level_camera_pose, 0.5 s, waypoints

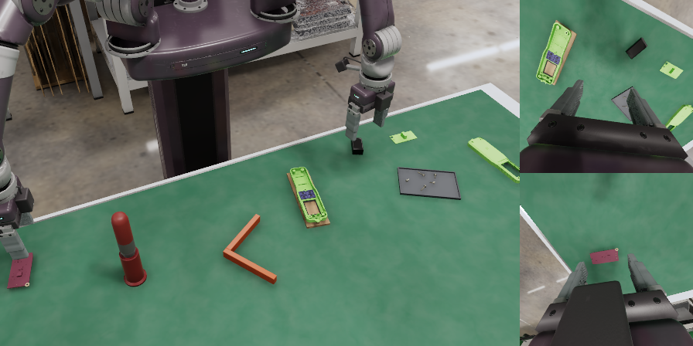R -461 794 638, 1 100 1, 20 0 -98, 76. L 258 763 951, 0 100 0, 81 0 58, 80. Base. Camera 1682, 1 69 72, 100 -1 0
R385698410501600501520500402076 L564691488500600500581500558080 B500500500

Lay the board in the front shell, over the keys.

R375713409501600500519500402076 L564691488500600500582500557080
